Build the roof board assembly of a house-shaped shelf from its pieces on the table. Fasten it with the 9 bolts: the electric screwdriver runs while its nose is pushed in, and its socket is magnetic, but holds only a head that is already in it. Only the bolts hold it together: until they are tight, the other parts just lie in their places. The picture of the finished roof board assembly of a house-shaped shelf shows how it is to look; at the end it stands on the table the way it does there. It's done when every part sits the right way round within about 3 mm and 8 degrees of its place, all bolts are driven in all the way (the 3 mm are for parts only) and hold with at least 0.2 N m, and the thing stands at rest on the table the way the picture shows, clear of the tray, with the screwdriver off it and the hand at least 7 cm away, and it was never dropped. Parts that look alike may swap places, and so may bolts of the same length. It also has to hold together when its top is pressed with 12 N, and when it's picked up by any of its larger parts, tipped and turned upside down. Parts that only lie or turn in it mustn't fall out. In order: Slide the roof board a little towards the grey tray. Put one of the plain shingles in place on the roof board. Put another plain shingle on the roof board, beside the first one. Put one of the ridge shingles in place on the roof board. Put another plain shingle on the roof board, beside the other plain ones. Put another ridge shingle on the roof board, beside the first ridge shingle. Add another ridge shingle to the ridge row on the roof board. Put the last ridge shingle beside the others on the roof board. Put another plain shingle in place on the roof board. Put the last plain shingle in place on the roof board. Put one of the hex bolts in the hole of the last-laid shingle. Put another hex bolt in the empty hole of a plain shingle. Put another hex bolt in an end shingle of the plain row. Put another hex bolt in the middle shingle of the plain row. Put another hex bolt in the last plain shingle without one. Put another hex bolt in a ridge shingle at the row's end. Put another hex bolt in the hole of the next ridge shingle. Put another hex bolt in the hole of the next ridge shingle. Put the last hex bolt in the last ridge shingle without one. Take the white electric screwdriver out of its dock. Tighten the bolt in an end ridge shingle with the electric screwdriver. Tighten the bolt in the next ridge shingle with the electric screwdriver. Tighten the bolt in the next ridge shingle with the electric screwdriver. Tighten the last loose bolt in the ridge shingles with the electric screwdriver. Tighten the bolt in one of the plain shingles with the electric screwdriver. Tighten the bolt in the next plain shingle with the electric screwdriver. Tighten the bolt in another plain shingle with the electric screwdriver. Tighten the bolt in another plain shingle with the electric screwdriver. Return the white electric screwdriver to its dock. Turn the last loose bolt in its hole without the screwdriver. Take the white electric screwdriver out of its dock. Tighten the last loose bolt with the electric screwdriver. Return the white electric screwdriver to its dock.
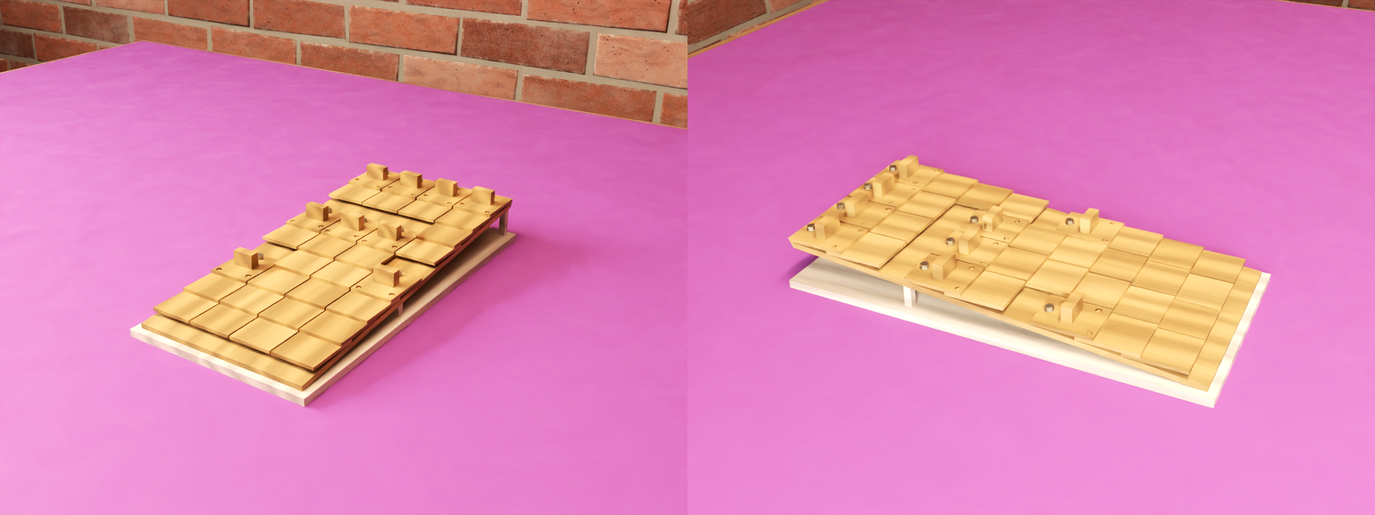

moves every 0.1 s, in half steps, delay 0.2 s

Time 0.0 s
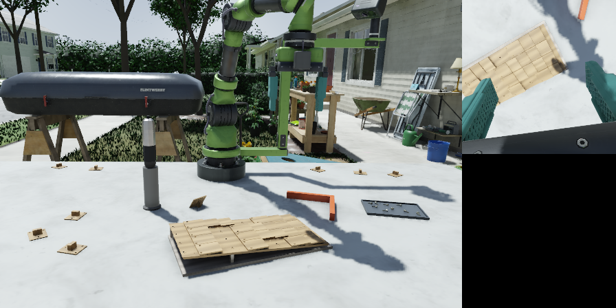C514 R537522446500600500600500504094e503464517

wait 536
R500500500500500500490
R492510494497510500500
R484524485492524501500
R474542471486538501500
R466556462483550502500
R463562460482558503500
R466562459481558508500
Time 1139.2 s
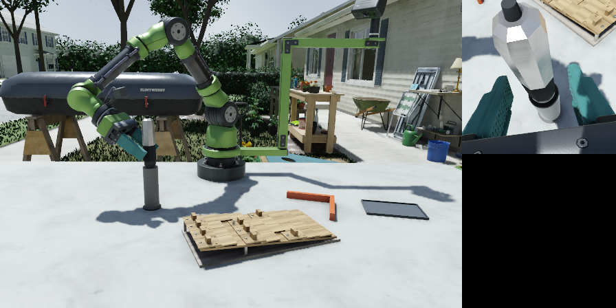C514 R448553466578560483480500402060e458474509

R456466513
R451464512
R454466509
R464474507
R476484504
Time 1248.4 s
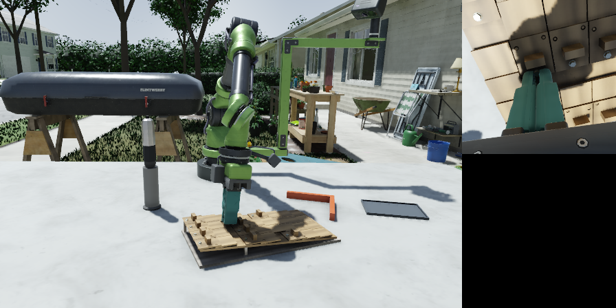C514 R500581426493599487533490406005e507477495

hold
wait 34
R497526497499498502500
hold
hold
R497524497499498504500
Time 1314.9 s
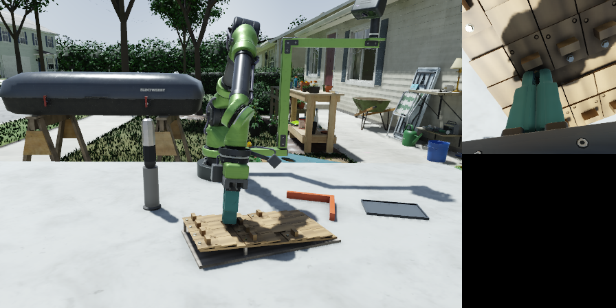C514 R500581426493599487517488402005e508477495

R500524500499498502500
hold
hold
R500524500500498503500
R498524499
hold
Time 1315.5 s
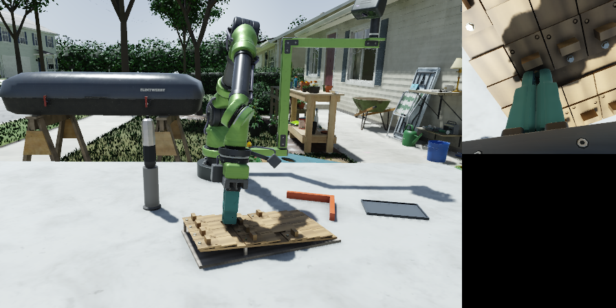C514 R500581426493599486519488403005e508477495

hold
R498526499
R498526499500498503500
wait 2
R497526497
R497526497497498503500
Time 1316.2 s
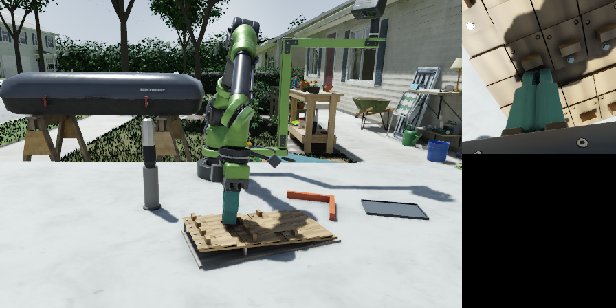C514 R500581426493599487520489403005e508477495

hold
hold
R497526500500498503500
hold
hold
hold
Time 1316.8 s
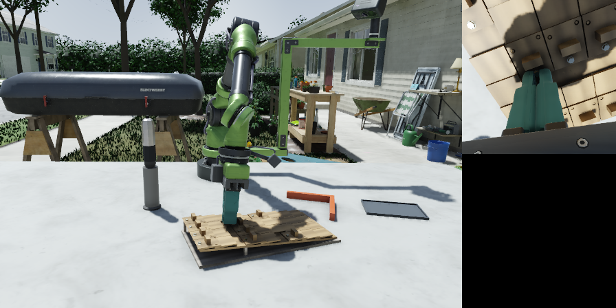C514 R500581426493599487522488403005e508477495

hold
R497526500500498503500
hold
hold
R497526500499498504500
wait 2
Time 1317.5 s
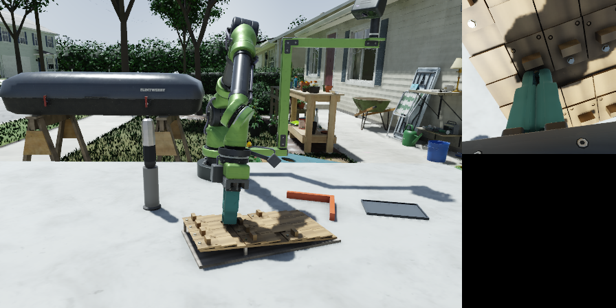C514 R500581426494599487523488403004e507477495

hold
R499524502500498503500
hold
hold
R500524500
R498524499500498503500
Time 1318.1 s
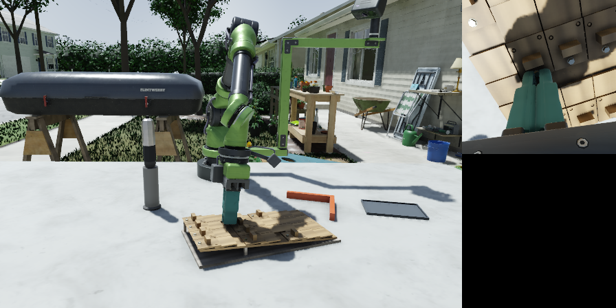C514 R500581426494599486525488404004e507477495

hold
hold
R498524499499498504500
hold
hold
hold
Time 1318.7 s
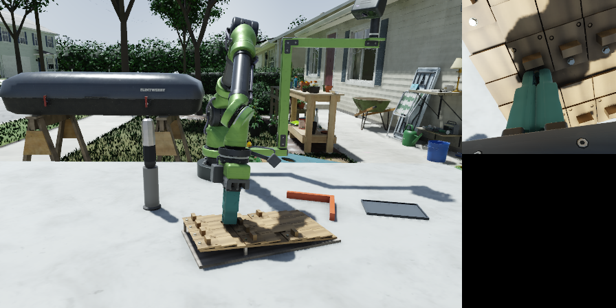C514 R500581425493599487526489404004e507477495

hold
R499526502500498503500
hold
R497526500499498504500
hold
R497524500
R497524500500498503500
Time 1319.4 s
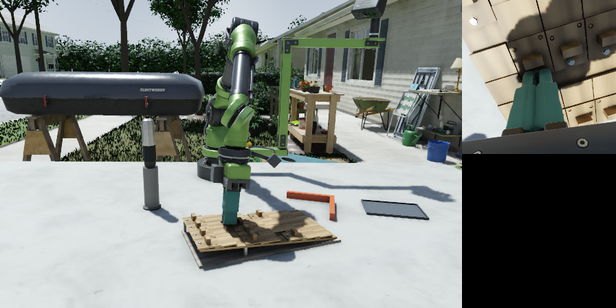C514 R500581425493599487527489404004e507477495

R498524499
hold
hold
R500524500497498503500
hold
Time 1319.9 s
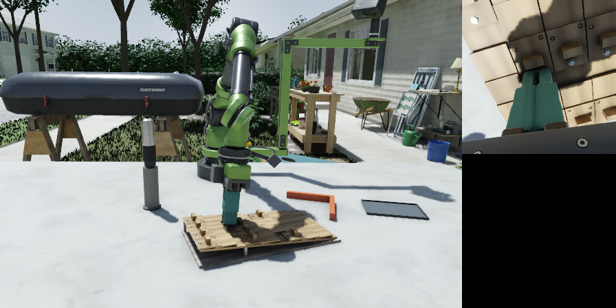C514 R500581425493599487528490405004e507477494

hold
R499524502500498503500
hold
hold
hold
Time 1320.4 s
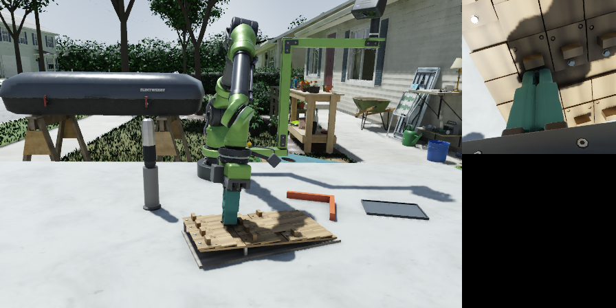C514 R500581425493599487530489405004e507477495

R499524502500498503500
hold
R497524500
R497524500499498504500
hold
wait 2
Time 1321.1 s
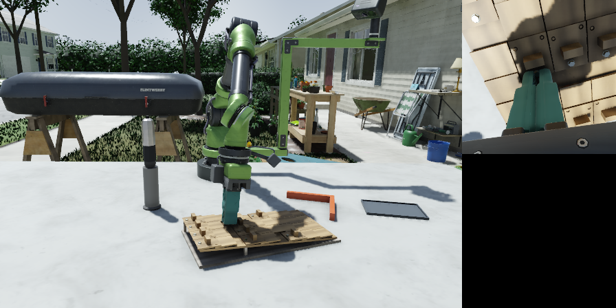C514 R500581425493599487531489406004e507477495

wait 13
R499524502500498503500
hold
hold
R497524500500498503500
hold
R498524499
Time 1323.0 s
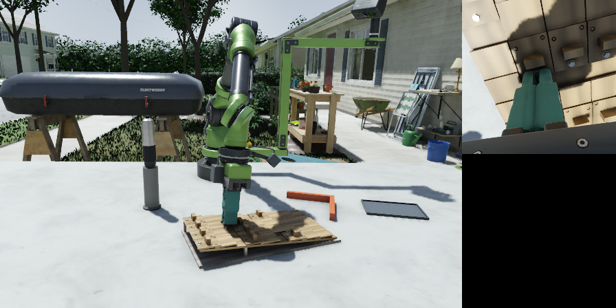C514 R500581425493599486532489406004e507477495

R500524500499498504500
hold
R498524499
R497524500500498503500
hold
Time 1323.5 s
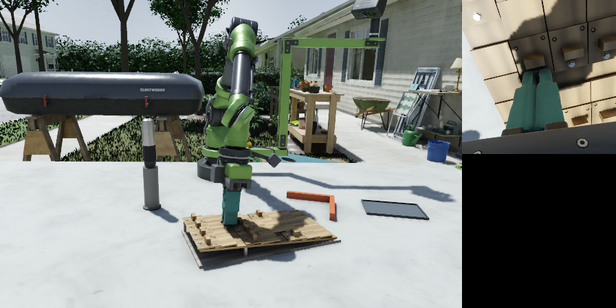C514 R500581425493599487534490406005e507477495

hold
hold
R497524500500498503500
hold
R498524499499498504500
hold
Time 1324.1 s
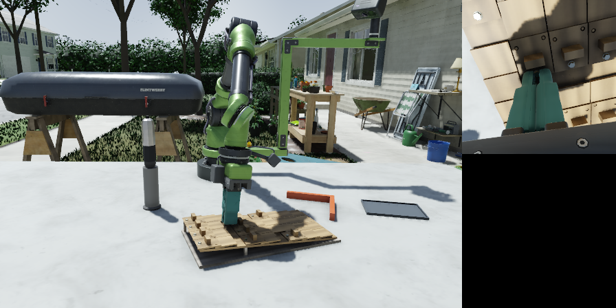C514 R500581425494599487535490407005e507477494

hold
R498524499500498503500
hold
hold
R498526499497498503500
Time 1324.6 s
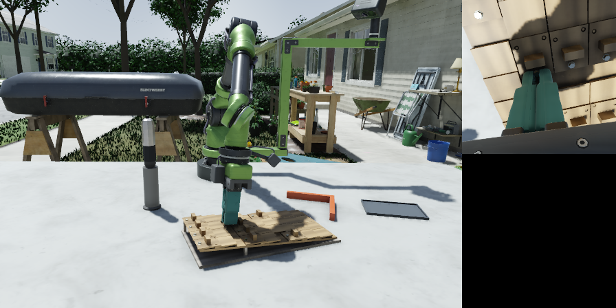C514 R500581425493599487536490407005e507477494

hold
R497526500
hold
R497526500500498503500
hold
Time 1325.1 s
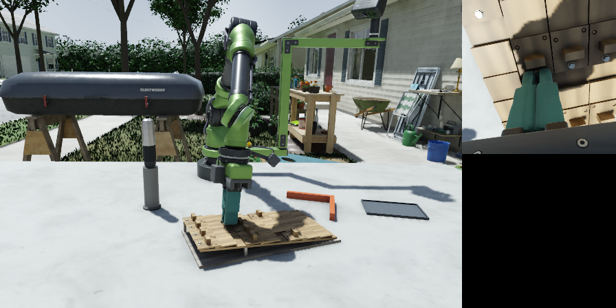C514 R500581425494599487537490408005e506477494

R497526500499498504500
hold
hold
R497526500500498503500
hold
hold
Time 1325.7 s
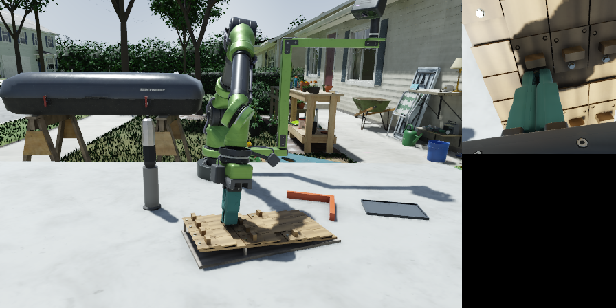C514 R500581425493599486539490408005e506477494

hold
R497526500499498504500
hold
R497526500500498503500
hold
hold
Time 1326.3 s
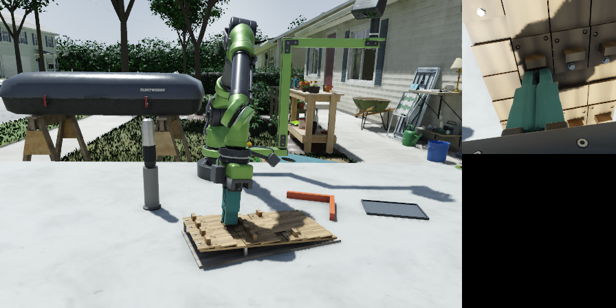C514 R500581425493599486540490409005e506477494

R497526500499498504500
hold
hold
hold
R497526500500498503500
hold
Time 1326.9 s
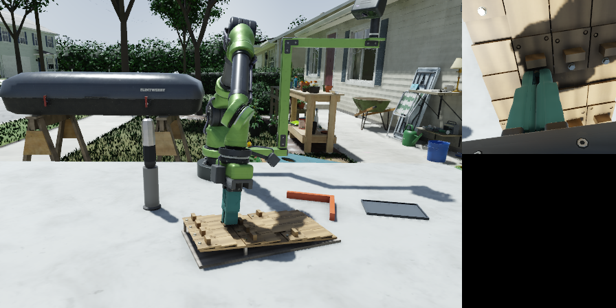C514 R500581425494599486542490410005e506477494

hold
R497526500499498504500
hold
R496526499
R497526500500498503500
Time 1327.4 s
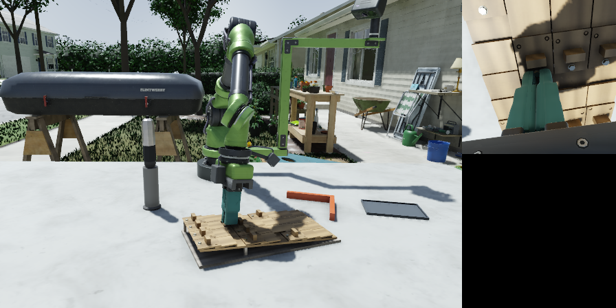C514 R500581425494599486543490410005e506477494

hold
hold
R498524499499498504500
hold
hold
hold
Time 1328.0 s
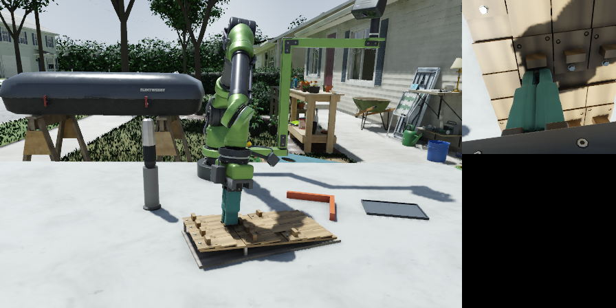C514 R500581425494599487544491411005e506477494

R498524499499498504500
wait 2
R498524499499498504500
hold
R498524499499498502500
R498524499499498502500
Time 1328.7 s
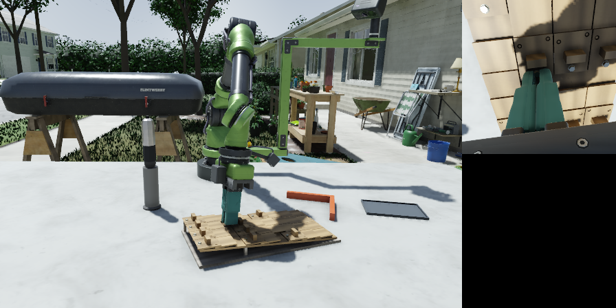C514 R500581425493599487545492411005e506477494

R498526499499498504500
hold
hold
R497526500497498503500
hold
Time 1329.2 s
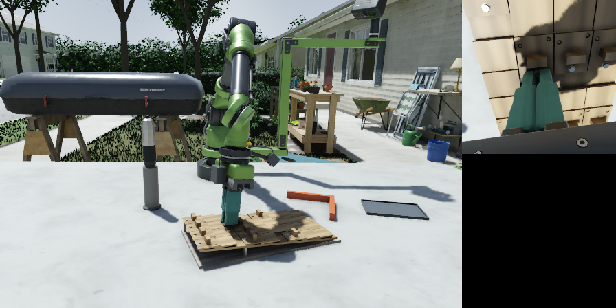C514 R500581425493599487547492412005e506477494

hold
R497526500500498503500
hold
R497526500499498504500
hold
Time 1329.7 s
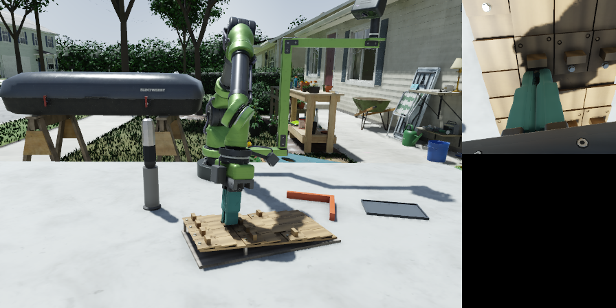C514 R500581425494599487548491413005e505477494

R498526499
R498526499500498503500
hold
R497526500499498504500
hold
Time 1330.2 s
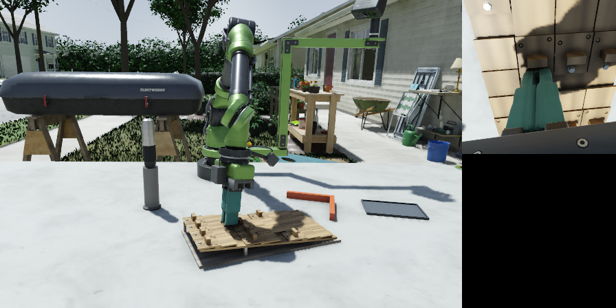C514 R500581425494599487549492413005e505477494

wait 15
R497526500499498504500
hold
hold
R497526500499498504500
hold
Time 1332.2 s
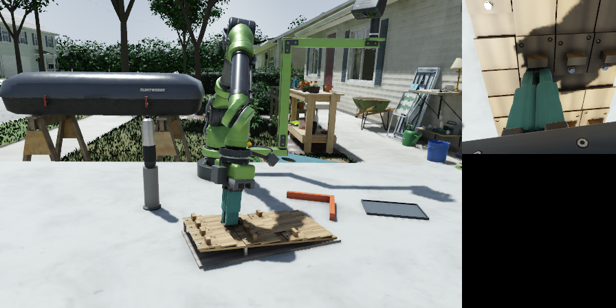C514 R500581425493599487551492414005e505477494

hold
R497526500500498503500
hold
R497526500499498504500
hold
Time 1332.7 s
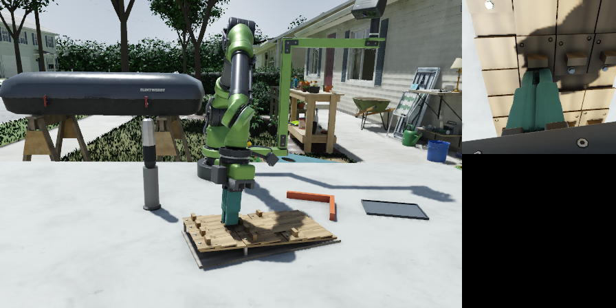C514 R500581425494599487552492415005e505477494

R497526500497498503500
hold
R497526500499498504500
hold
R497524500500498503500
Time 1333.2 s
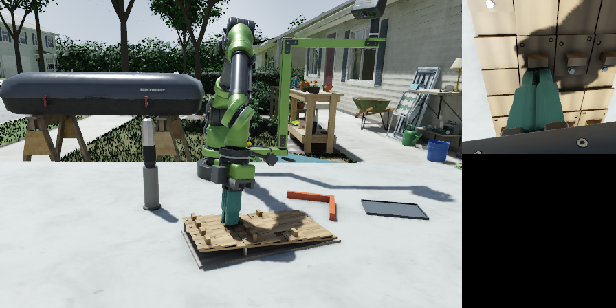C514 R501581425494599487553492415005e505477494

hold
R497524500499498504500
hold
R497524500499498504500
hold
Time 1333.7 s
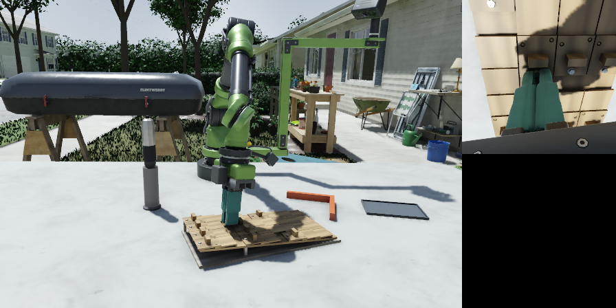C514 R501581425493599487554493416005e505477494

R497524500499498504500
hold
R497524500499496504500
hold
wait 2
R497526500500498503500
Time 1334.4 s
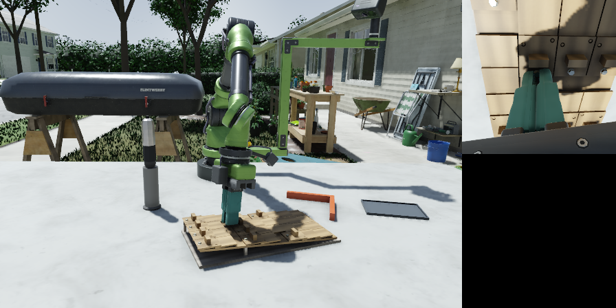C514 R501581425493599487556493417005e505477494

hold
R499526502497498503500
R497526500497498503500
hold
R497526500499498504500
